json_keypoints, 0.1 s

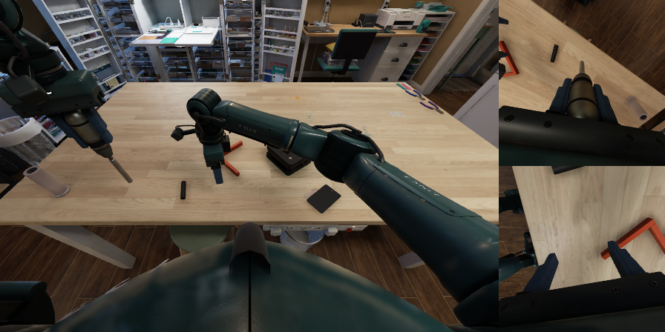R 464 98 861, 0 0 -100, 98 21 0, 80. L 392 320 1038, 0 -1 -100, -34 94 0, 33. Base. Head 0 48. Camera 108 1 1270, 67 0 -74, 0 -100 0
{"right": {"points": [463.5, 98.3, 981.4, 414.6, 87.6, 861.4, 512.5, 109.0, 861.5]}, "left": {"points": [392.4, 320.3, 1157.9, 383.2, 344.4, 1037.8, 401.2, 294.9, 1038.0]}, "base": [0.0, 0.0, 0.000], "head": [0.002, 0.839]}

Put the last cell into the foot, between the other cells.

{"right": {"points": [463.3, 97.9, 981.6, 414.5, 87.3, 861.5, 512.4, 108.7, 861.6]}, "left": {"points": [392.2, 320.0, 1158.9, 388.6, 328.7, 1038.9, 395.5, 309.9, 1039.0]}, "base": [-5.0, 29.4, -0.001]}
